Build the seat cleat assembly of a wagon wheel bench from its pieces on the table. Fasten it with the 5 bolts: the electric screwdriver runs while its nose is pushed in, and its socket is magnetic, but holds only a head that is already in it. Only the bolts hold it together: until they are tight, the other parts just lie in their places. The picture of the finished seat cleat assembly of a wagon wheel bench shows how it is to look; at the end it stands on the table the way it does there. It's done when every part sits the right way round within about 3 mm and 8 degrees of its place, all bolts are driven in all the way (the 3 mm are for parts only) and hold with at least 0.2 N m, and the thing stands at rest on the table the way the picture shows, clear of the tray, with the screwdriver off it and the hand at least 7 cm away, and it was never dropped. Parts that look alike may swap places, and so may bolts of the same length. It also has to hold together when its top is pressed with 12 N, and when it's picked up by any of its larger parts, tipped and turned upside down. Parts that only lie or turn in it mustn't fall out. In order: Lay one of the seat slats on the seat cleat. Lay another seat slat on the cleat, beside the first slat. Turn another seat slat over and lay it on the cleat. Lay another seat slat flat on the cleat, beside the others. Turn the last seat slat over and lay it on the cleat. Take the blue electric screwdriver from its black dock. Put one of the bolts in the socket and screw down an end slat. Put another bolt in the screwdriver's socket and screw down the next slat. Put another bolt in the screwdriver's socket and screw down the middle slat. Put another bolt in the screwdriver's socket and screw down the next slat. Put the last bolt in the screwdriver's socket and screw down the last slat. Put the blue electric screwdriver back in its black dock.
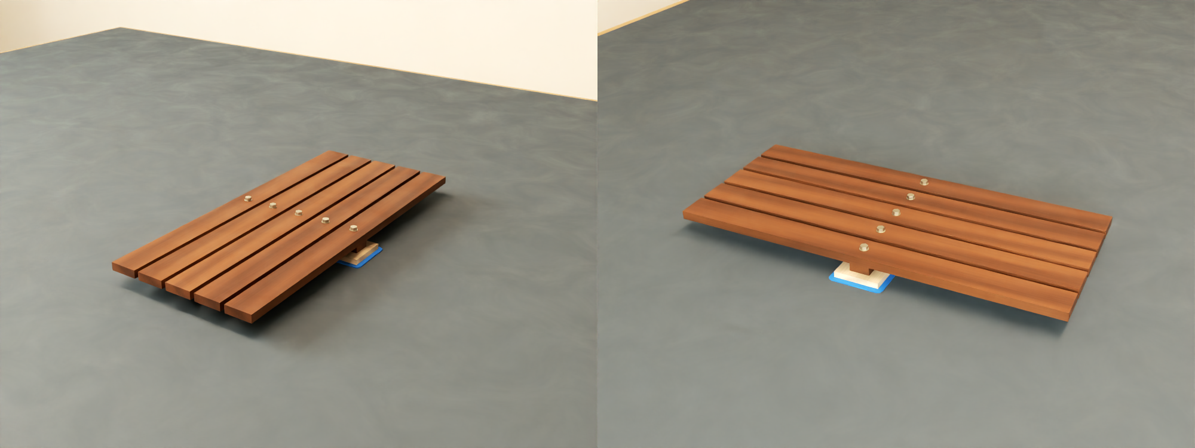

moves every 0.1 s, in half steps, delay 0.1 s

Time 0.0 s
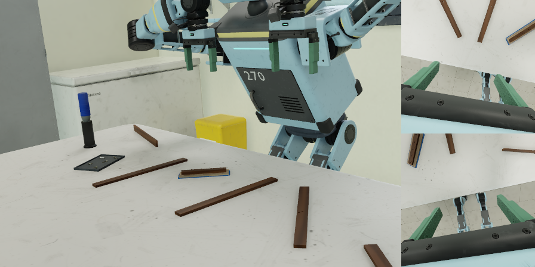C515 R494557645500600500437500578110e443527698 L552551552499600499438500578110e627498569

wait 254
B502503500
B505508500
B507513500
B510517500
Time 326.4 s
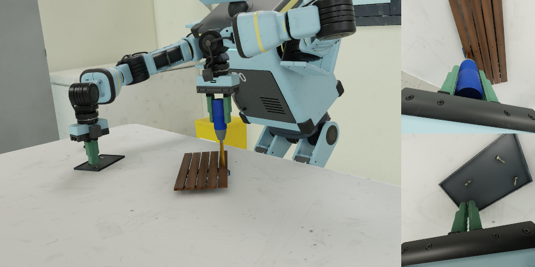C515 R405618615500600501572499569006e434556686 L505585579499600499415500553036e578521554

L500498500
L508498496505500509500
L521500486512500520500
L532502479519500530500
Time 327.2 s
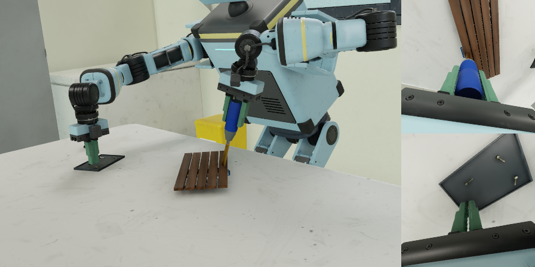C515 R405618615500600501572499569006e434556686 L514586574472595516420468550036e603531556

L515502491509500515500
L508496493505500507500
L505494497
L504494498
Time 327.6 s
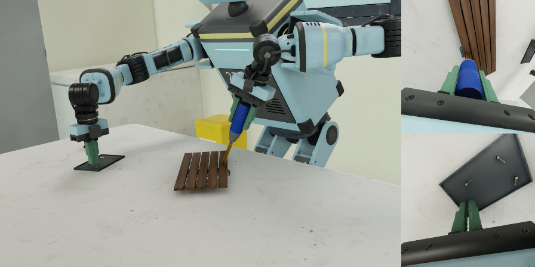C515 R405618615500600501572499569006e434556686 L517586572463590522423457548036e614536559

hold
hold
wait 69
R500502500
R502510501
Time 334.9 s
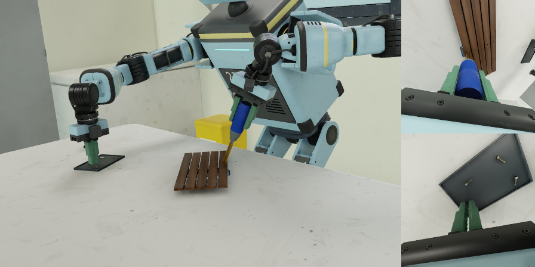C515 R405618615500600501572499569006e434556686 L517586572463590522423457548036e614536559

R503514502
R500514503
R499512502
R500514500
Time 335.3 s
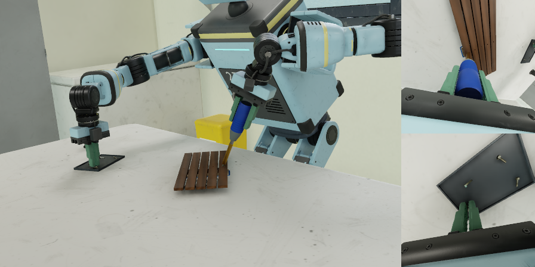C515 R405620615500600501572499569006e434557686 L517586572463590522423457548036e614536559

R500512500
hold
hold
hold
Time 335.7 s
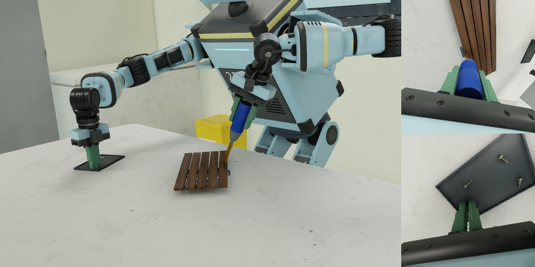C515 R405622615500600501572499569005e435558686 L517586572463590522423457548036e614536559

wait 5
R502502501500500500495
hold
hold
R499502502
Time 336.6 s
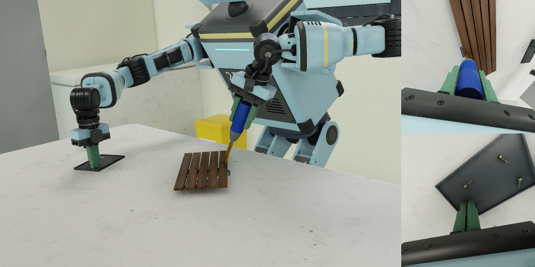C515 R405622615500600501572499569001e435558686 L517586572463590522423457548036e614536559

hold
hold
hold
hold
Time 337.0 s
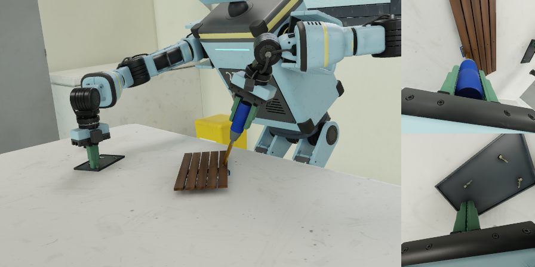C515 R405622615500600501572499569001e435558686 L517586572463590522423457548036e614536559

hold
hold
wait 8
R500500500 L499494502
R500494500 L497490500
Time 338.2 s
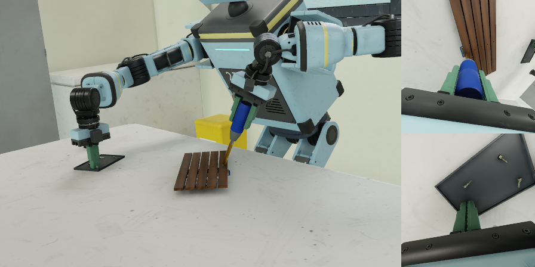C515 R405622616500600501572499569002e435558686 L517586572463590522423457548036e614536559

R504484501500500497500 L491482505500500503500
R516472500497498495500 L482476514503500505500
R536466500493494489500 L465472528505500509500
R559462503486490482500 L444468542509500515500e464480487
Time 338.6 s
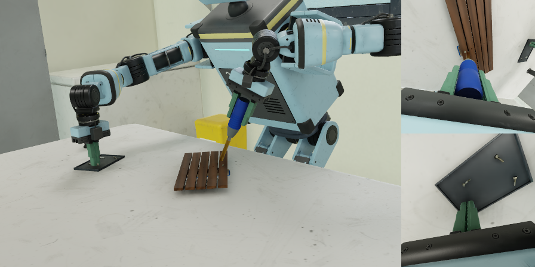C515 R406619616502600500572498569002e433557687 L515583573462590522424456548036e613535559

R577462505483488474500 L428468555512500517500
R593464508478484467500 L419472564512500520500
R608470512474482465500 L418478565514500521500e440486486
R609464510473482466500e477536561 L420474562514500521500
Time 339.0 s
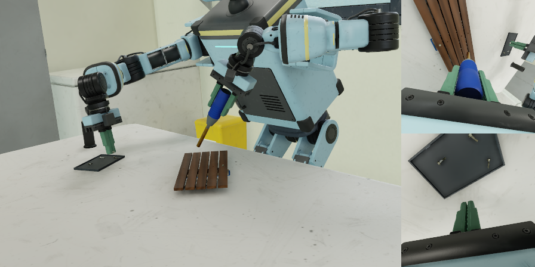C515 R422611616519598489565496576002e428558698 L501577584452583529430444544036e603532556

R602468509475484467500 L424476560512500520500e439484490
R587476510478486473500e493536538 L427486557512500517500
R564472502481490479500 L429488551509500515500e434482496
R546494506490494484500 L446510539507500508500
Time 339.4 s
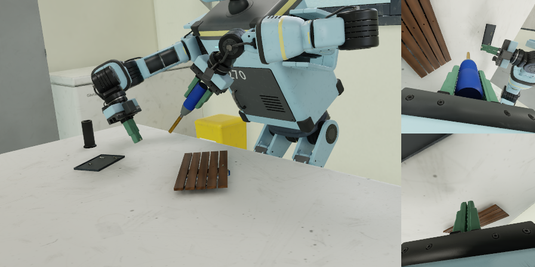C515 R441605618540589477556497583002e425563709 L486572596442573535438432539036e590529553

R526484500492496491500 L460502525502500507500
R513496503 L479512514
R504500501498500499500 L491510505
L496504502502498501500
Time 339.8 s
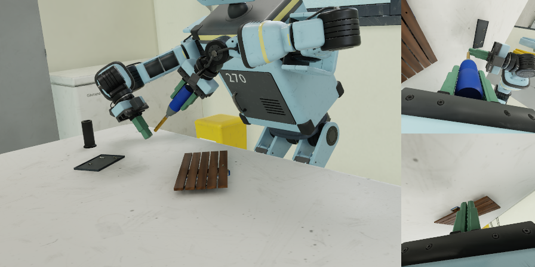C515 R449602619549583472551499586002e425568711 L475574603438569538442427536036e580528553

hold
hold
hold
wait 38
L498498503
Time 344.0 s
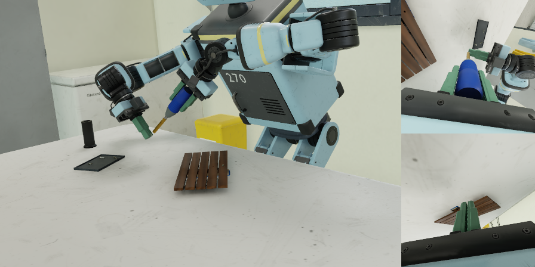C515 R449602619549582471552499586002e425568712 L474575604438568538442427535036e579528553

L492500507
L491504508
L492506507
L495504503
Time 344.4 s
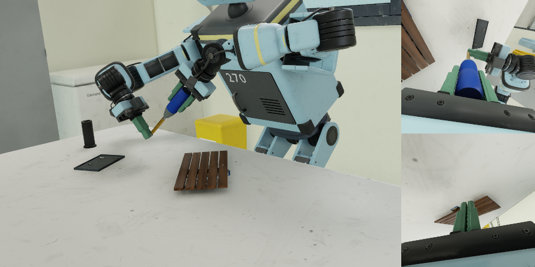C515 R449602619549582471552499586002e425568712 L473576605438568538442427535036e577528553

L496504502
L498504503
L496504505
hold
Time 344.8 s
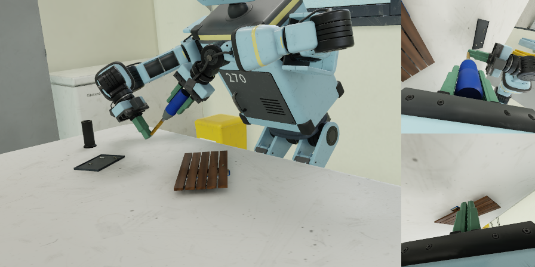C515 R449602619549582471552499586002e425568712 L472577605438568538441427535036e576529553

hold
hold
hold
hold
hold
L500498500
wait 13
R500500500500500500514
R500500500500500500510
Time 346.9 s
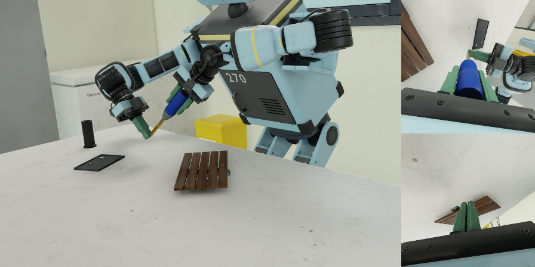C515 R449602619549582471552499586002e425568712 L472577606438568538441427535036e575529553

L500498500
hold
hold
hold
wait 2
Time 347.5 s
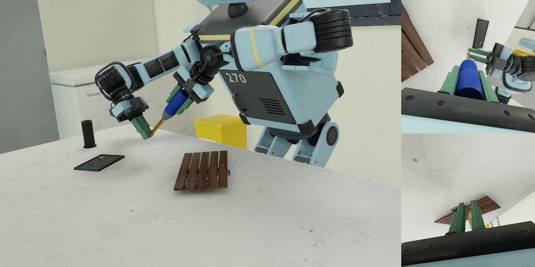C515 R449602619549582471552499586012e425568712 L472577606438568538442427535036e575529553

hold
hold
hold
hold
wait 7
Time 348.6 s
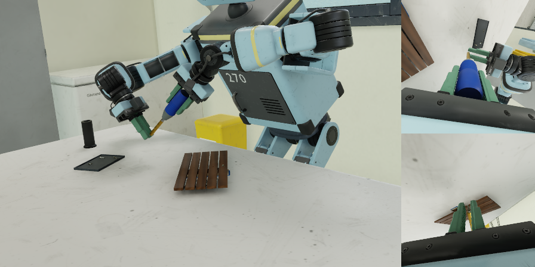C515 R449602619549582471552499586012e425568712 L472577606438568538442427535036e575529553

hold
hold
hold
hold
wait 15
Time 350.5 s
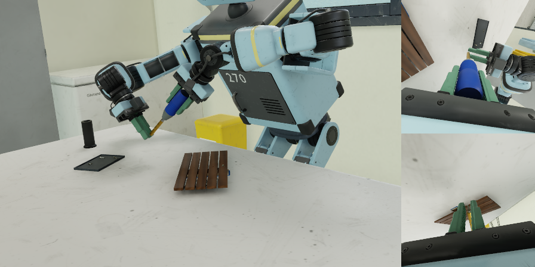C515 R449602619549582471552499586012e425568712 L472577606438568538442427535036e575529553

hold
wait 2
R499500502 L503496500
R495498503499498502500 L508492496
R488498506496490505503 L516486490497500498500
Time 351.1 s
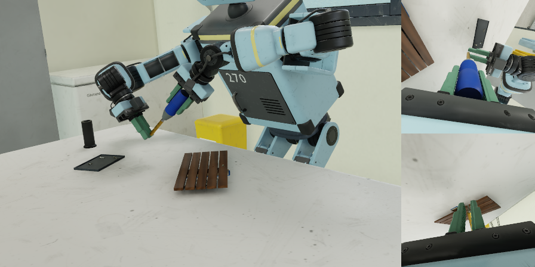C515 R449602619549582471552499586012e425568712 L472577606438568538442427535036e576529553

R480496509490478510500 L523484480493500492500
R476500511484464518495 L536484467488500480500
R472502513477450525500 L547486453479500468500
R469506514474438530500 L553490445474500459500e500456510
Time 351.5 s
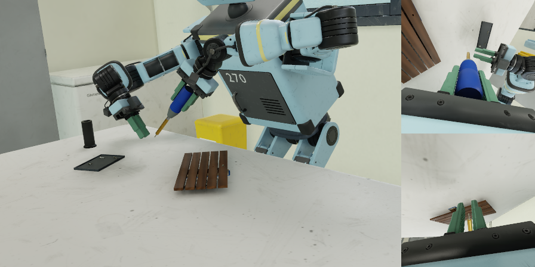C515 R445602621547584473538509592010e424567713 L477575601443575534436433539036e579527553

R466510517471428533500 L553494443472500455500
R465512518471420536500 L553498443470500451500
R468510518473418535500 L556500442468500450500e469456514
R466510517474418533500 L552502447472502455500
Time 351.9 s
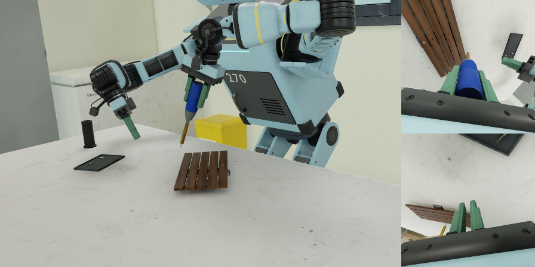C515 R438604624539589477483532593010e424566713 L488573590471594517420466550036e577518555

R466510517475416531500 L542504457477500464500
R466512517478414531500e493488502 L529508470484500475500
R466510517480414532500 L515508481490500487500e488492506
R469510516482416529500 L506506492497500495500
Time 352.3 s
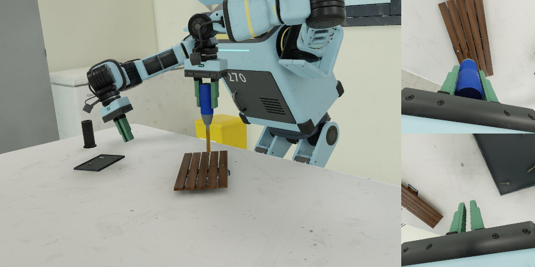C515 R432605627532593481432536564010e423564714 L497574581496600502415495553036e572513557

R472508513485418526500 L501500498
R472512513487418523500
R470510515489414524500
R466510517490410523500
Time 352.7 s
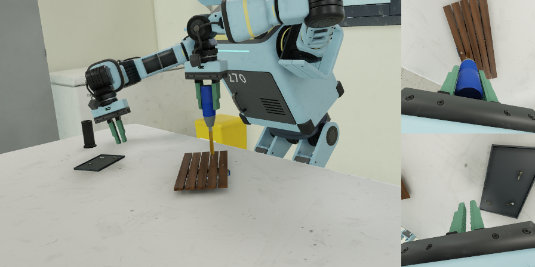C515 R426608630523596486403524507010e423562714 L498575579499600500415500553036e572512558

R466510517491410521500e496486502
R468512515494410521500
R466512514495410522500
R466510514498410519500
